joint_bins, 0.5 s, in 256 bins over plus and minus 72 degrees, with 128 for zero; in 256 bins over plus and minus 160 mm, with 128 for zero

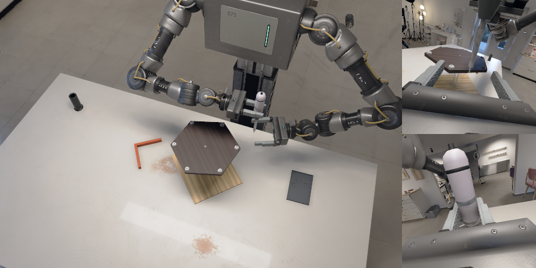R joints 46 22 -77 120 -15 -4 -127, 338 142 384, -9 100 0, 100 9 0, 34. L joints 34 59 -107 120 34 18 -146, 337 137 240, 43 -90 0, -90 -43 1, 100. Torso joints 865. Base. Camera 1138 277 1402, -50 -24 -83, -40 92 -3

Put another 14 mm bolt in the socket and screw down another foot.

128 128 128 128 128 128 128 0 127 131 128 128 128 131 128 232 128 128 128 128
